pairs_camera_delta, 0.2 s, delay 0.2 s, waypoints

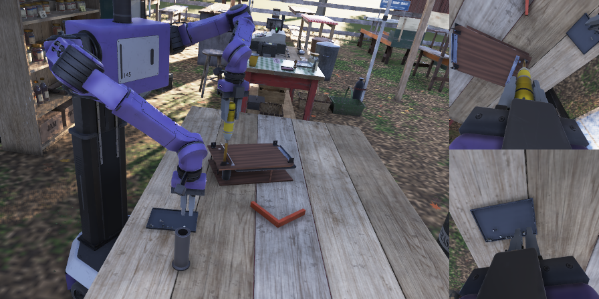R -111 181 1021, -9 88 47, 100 9 4, 11. L 19 -116 1167, -10 89 44, -87 14 -47, 34. Base. Camera 685, 10 -89 -45

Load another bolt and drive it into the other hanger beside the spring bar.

R: position x=-7 y=+25 z=+2 rotation rx=-1.6 ry=-0.9 rz=-0.1 | L: position x=+0 y=+1 z=+0 rotation rx=-0.4 ry=-0.2 rz=+0.5 grip=-33 | base forward=+0 left=+0 turn_left=+0.1
